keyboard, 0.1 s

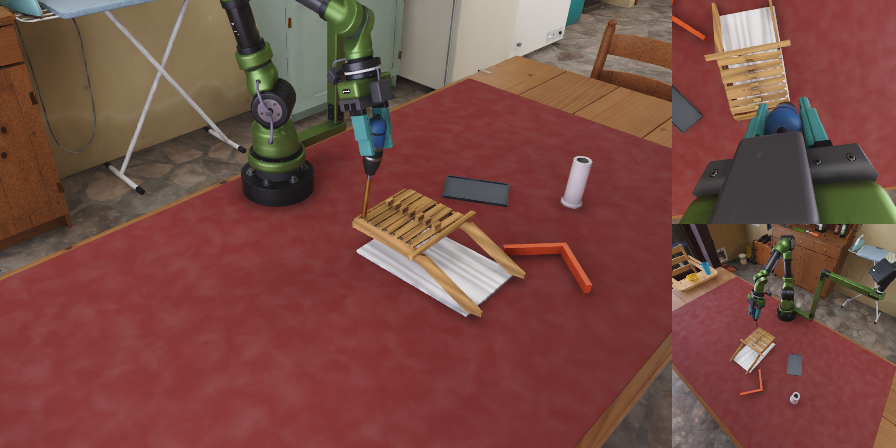R 77 525 988, 21 93 -31, -69 -8 -72, 40. Camera 771, 0 58 82, 100 -1 0

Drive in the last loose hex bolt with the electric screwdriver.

> a3 s1 l1 x40
